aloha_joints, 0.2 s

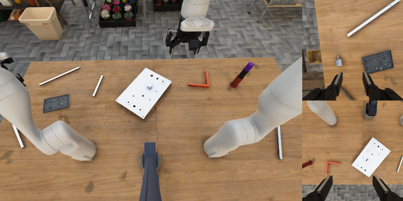R joints 8 6 -29 84 3 91 144, 349 -140 401, 0 0 -100, 0 100 0, 85. L joints -37 33 19 91 -12 59 61, 379 700 164, 0 0 -100, -3 -100 0, 46. Camera -94 -2 808, 49 -1 -87, -2 -100 0
[-0.653, 0.573, 0.328, 1.582, -0.207, 1.025, 1.071, 0.54, 0.136, 0.100, -0.499, 1.469, 0.048, 1.585, 2.510, 1.00]

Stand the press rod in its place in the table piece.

[-0.618, 0.594, 0.390, 1.588, -0.250, 1.008, 0.859, 0.54, 0.136, 0.100, -0.499, 1.469, 0.048, 1.585, 2.510, 1.00]
